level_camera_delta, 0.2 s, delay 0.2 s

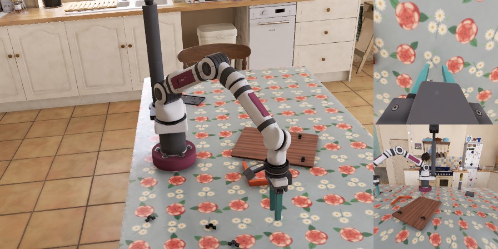R 211 771 910, 2 100 0, 13 0 -99, 33. Camera 819, -3 46 89, 100 7 0

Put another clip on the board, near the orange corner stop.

R420501444499532502505
